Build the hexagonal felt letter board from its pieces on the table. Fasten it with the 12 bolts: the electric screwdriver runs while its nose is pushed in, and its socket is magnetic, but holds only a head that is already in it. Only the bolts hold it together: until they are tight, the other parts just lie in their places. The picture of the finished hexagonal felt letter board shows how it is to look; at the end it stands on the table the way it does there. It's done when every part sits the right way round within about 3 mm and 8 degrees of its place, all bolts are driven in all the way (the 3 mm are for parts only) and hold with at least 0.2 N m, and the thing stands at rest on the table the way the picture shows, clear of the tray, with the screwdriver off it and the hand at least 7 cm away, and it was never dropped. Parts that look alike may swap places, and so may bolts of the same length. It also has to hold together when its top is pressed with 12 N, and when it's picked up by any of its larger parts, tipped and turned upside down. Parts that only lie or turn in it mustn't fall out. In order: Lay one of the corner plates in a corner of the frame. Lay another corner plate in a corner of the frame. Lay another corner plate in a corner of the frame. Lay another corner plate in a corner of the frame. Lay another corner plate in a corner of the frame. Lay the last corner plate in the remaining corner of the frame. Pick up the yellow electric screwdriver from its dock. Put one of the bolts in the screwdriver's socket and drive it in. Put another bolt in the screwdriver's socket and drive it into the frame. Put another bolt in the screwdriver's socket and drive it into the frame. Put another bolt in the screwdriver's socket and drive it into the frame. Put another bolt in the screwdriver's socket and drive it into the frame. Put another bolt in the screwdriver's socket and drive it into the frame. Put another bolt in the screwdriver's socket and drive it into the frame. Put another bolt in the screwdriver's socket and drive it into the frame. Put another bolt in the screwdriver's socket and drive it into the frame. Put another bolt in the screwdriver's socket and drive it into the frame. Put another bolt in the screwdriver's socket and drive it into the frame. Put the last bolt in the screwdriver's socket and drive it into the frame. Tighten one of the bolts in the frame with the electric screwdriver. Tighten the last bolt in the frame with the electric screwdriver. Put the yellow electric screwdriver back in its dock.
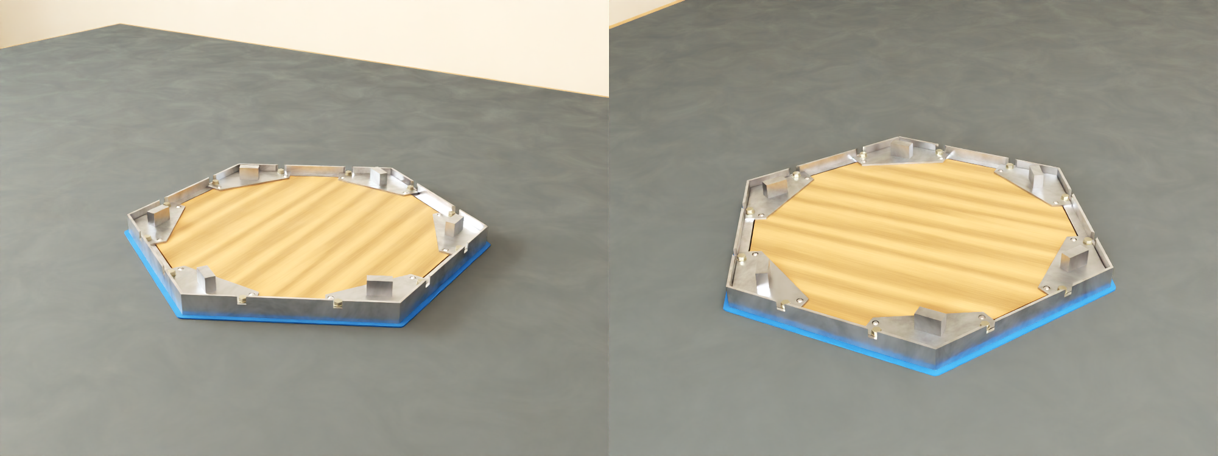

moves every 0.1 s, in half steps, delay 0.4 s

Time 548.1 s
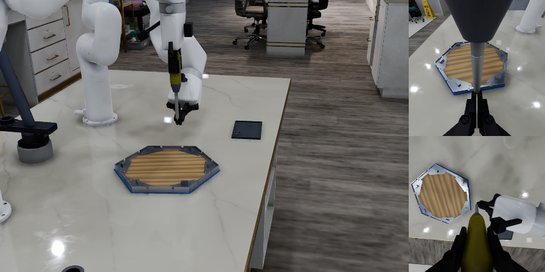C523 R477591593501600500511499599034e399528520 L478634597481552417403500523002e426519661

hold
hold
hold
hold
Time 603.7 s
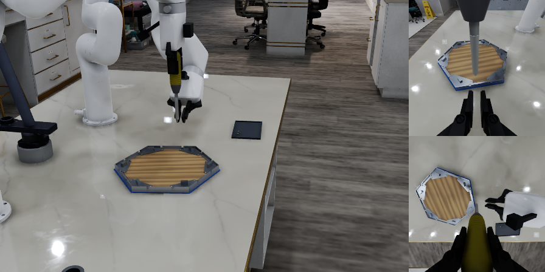C523 R478590585501600501523499597034e398525512 L480633604481552417403500522012e425519664

R526518397498502500500 L570496508572472526494
R526514395 L567496506573468521500
R527516399500502500500 L571496505574464515500
R528520405 L573496505572464509500
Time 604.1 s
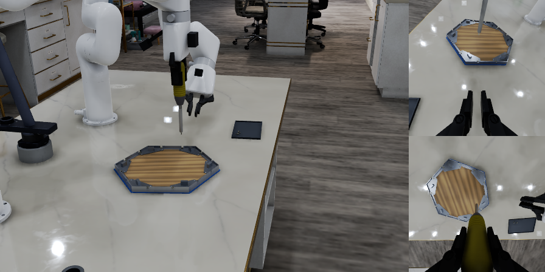C523 R483594565501600501524499597034e394521505 L492634616479574436403478507015e426519661

R525524409 L574496507574462507500
R522522423500502500500 L569500506571462503500
R514530447 L563512503563466497500
R507536469 L552528502552474496500
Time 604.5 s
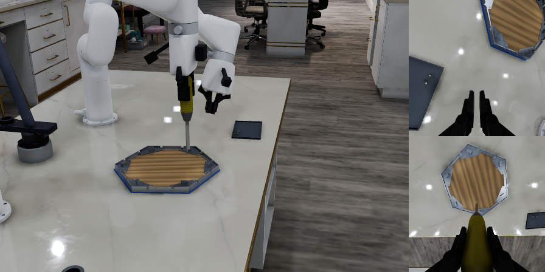C523 R488597546501600500525499597034e392520501 L505633617476592469409468475009e432521659

R502534489e506502507 L533542500536484495500
R501520496 L516546500520492497500
L506536501
R500500500 L500520498
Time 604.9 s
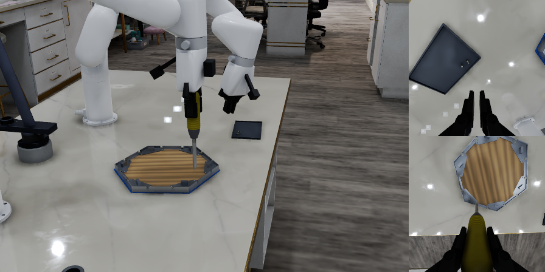C523 R492603530501600501526499597034e392520498 L520634618476597510422487439009e446529652

L500508498
hold
hold
hold
